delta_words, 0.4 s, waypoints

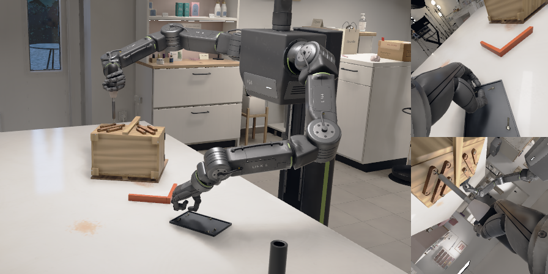R -327 319 1799, -41 17 -90, 91 16 -38, 0, tips 13 38 102, 17 47 104, 5 28 97, -11 39 103, -24 40 91. L -31 597 1405, 6 97 22, 97 0 -25, 3, tips 15 -28 90, 15 -51 92, 5 -36 62, -8 -34 56, -18 -33 50. Base. Camera 622, 1 26 97, 100 -4 0

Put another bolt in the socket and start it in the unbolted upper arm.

R down 3 tipaway 0t499512496i499492498m500499500l500499500 L right 0 tipaway 0 close 1t500500500i500500500m500500500r500500500l500500500 B500500500
